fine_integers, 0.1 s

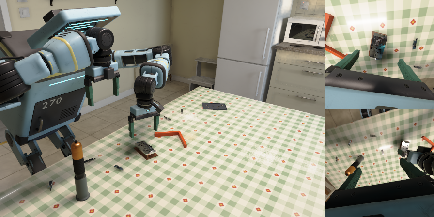R 430 -34 1069, 0 0 -100, 0 100 0, 110. L 477 134 871, -1 -3 -100, -31 -95 3, 110. Base. Camera 1111 -628 1429, -53 74 -41, 81 59 3
43037,-3393,106857,5,31407,46,11000,47703,13449,87056,30709,-4959,-118,11000,0,0,0

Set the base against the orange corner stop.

43056,-3406,106759,3,31415,27,11000,47977,13800,87014,30975,-5118,22,11000,-1,0,0
